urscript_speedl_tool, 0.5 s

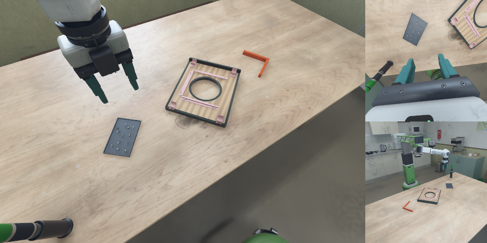R -141 268 243, 0 100 0, 85 0 53, 60. Base. Head -31 59. Camera 549, 0 86 51, 100 0 0

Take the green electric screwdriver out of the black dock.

speedl(in_tool([-0.077, -0.214, -0.006, 0.00, 0.00, -1.18]), a=5)
rq_move(92)
set_base([0.000, 0.000, 0.000])
set_head([0.00, 0.00])
